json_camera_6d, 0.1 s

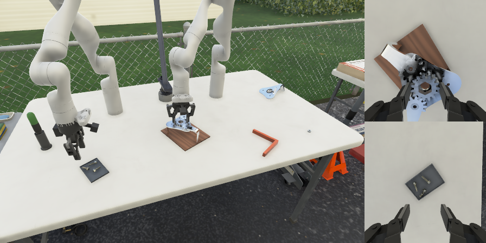R -399 109 816, 0 82 57, 13 57 -81, 61. L -7 -10 1037, -1 81 58, -99 5 -9, 55. Camera 679, 0 -82 -58
{"right": {"position": [-0.399, 0.109, 0.816], "rotation": [0.991, -0.078, 0.106, 0.132, 0.567, -0.813], "gripper": 0.061}, "left": {"position": [-0.007, -0.010, 1.037], "rotation": [0.107, 0.580, -0.808, -0.994, 0.054, -0.093], "gripper": 0.055}}

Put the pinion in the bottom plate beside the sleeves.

{"right": {"position": [-0.399, 0.109, 0.816], "rotation": [0.991, -0.078, 0.106, 0.132, 0.567, -0.813], "gripper": 0.061}, "left": {"position": [-0.008, -0.010, 1.038], "rotation": [0.107, 0.566, -0.817, -0.994, 0.063, -0.087], "gripper": 0.040}}
